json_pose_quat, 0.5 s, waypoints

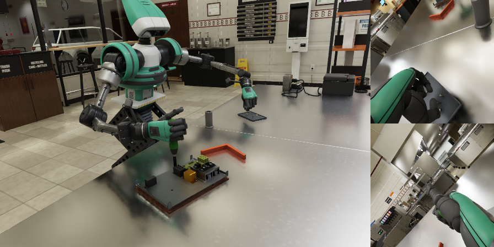R 565 -417 197, 50 87 4, 86 -50 9, 0, tips 67 95 80, 22 46 78, 5 45 77, -12 43 75, -29 45 75. L 539 276 32, 0 0 -100, -58 81 0, 6, tips 17 -32 106, 18 -62 108, 7 -44 74, -10 -40 66, -22 -39 59. Base. Camera 1034 -1159 484, -51 80 -32, 85 52 -6
{"right": {"position": [0.565, -0.417, 0.197], "rotation": [0.334, -0.582, -0.374, -0.640], "gripper": 0.000, "thumb": [0.067, 0.095, 0.080], "index": [0.022, 0.046, 0.078], "middle": [0.005, 0.045, 0.077], "ring": [-0.012, 0.043, 0.075], "little": [-0.029, 0.045, 0.075]}, "left": {"position": [0.539, 0.276, 0.032], "rotation": [0.001, -0.307, 0.952, 0.000], "gripper": 0.006, "thumb": [0.017, -0.032, 0.106], "index": [0.018, -0.062, 0.108], "middle": [0.007, -0.044, 0.074], "ring": [-0.010, -0.040, 0.066], "little": [-0.022, -0.039, 0.059]}, "base": [0.000, 0.000, 0.000]}

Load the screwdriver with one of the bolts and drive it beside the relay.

{"right": {"position": [0.566, -0.417, 0.189], "rotation": [0.339, -0.581, -0.368, -0.642], "thumb": [0.064, 0.095, 0.080], "index": [0.022, 0.046, 0.074], "middle": [0.005, 0.045, 0.073], "ring": [-0.012, 0.043, 0.072], "little": [-0.029, 0.045, 0.074]}, "left": {"position": [0.539, 0.275, 0.031], "thumb": [0.017, -0.032, 0.107], "index": [0.018, -0.061, 0.108], "little": [-0.021, -0.039, 0.059]}}
